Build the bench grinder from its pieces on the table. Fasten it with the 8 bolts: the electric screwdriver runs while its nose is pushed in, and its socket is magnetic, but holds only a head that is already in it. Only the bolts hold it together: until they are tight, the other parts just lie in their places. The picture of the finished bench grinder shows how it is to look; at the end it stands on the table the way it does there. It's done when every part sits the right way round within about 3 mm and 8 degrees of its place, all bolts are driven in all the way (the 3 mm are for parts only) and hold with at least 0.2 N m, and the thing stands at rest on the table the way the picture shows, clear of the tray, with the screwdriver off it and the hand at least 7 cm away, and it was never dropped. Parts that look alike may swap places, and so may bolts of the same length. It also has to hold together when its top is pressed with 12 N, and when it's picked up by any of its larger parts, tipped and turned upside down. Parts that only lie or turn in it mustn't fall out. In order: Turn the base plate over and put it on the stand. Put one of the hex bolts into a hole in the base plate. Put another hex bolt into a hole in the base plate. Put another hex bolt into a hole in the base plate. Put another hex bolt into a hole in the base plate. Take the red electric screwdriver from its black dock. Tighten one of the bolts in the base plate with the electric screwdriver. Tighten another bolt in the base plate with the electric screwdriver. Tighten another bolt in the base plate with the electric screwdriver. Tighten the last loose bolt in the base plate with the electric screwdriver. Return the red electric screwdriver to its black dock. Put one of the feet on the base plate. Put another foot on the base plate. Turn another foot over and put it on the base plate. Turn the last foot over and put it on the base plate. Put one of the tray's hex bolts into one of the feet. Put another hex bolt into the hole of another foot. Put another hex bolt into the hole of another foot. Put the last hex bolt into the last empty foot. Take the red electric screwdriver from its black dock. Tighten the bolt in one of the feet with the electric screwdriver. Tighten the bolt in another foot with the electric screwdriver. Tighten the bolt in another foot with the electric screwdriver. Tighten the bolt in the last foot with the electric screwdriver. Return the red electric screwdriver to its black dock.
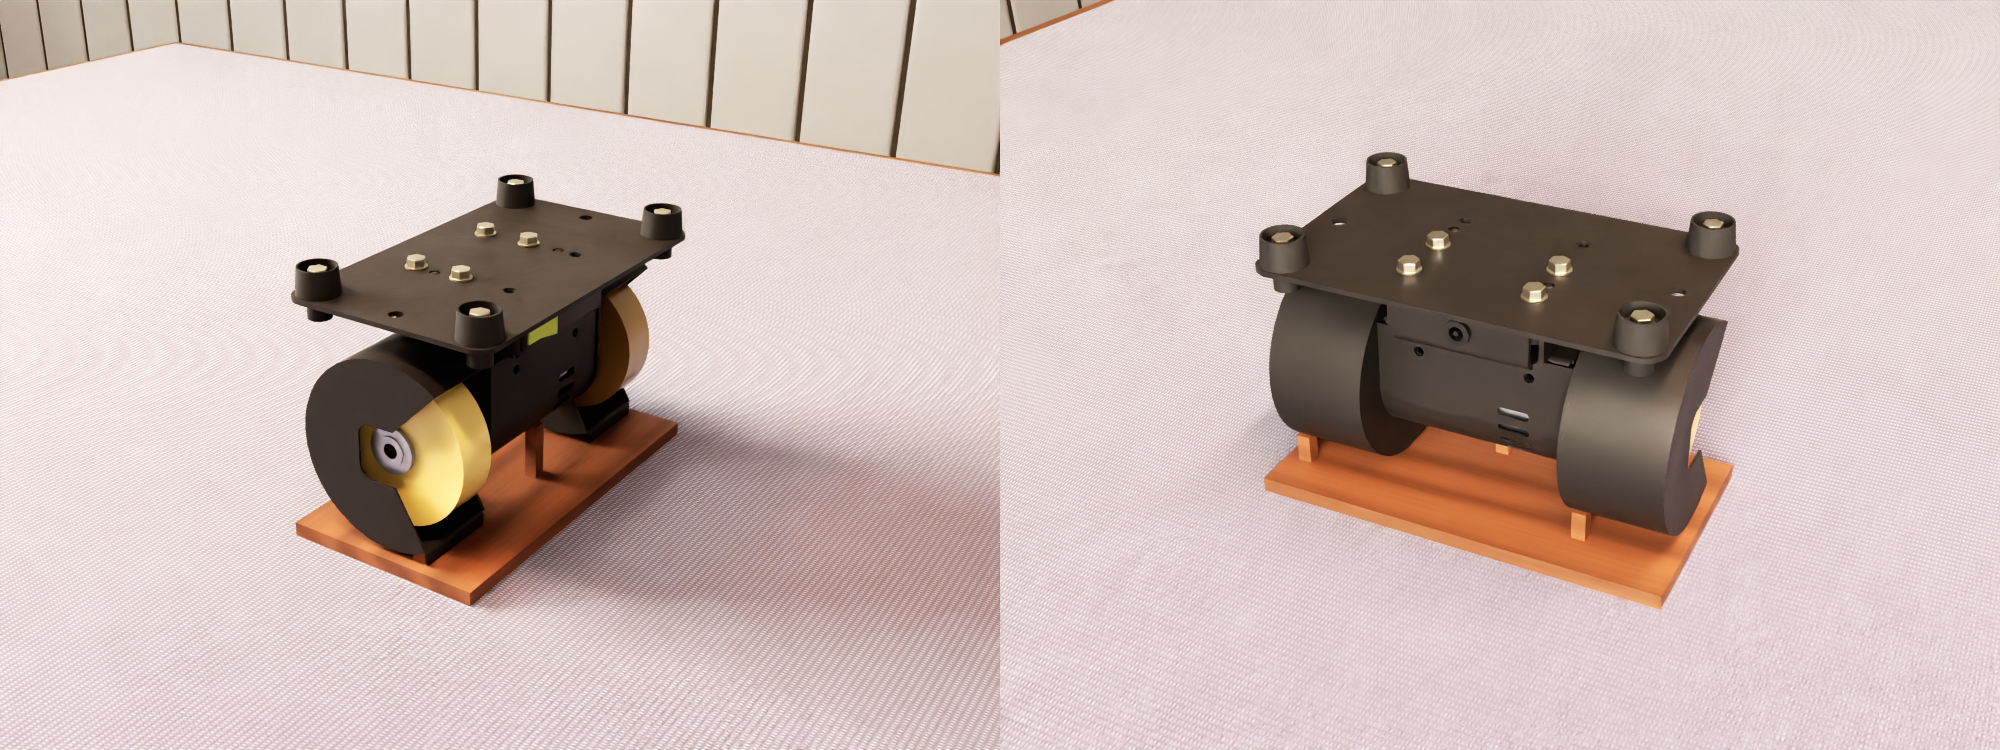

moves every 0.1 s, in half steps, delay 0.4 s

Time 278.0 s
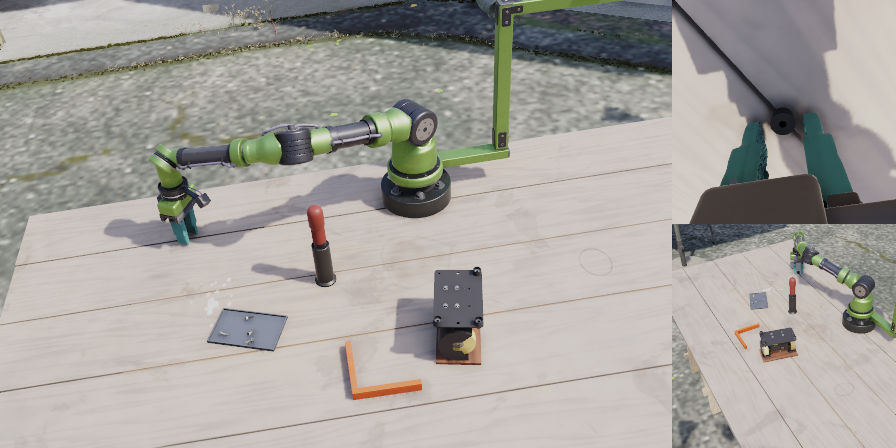C540 R378802610500600500537500593030e454732593

R500502500
R500502500500500500470
hold
hold
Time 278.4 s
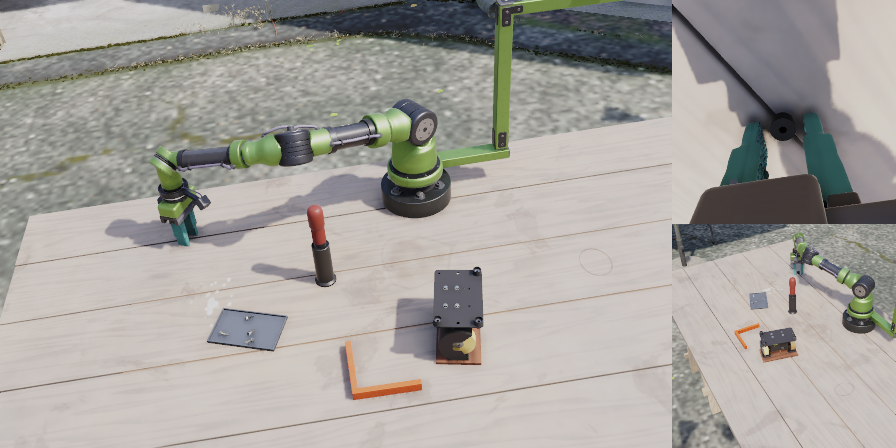C540 R378804610500600500537500593030e453733593

hold
hold
hold
hold
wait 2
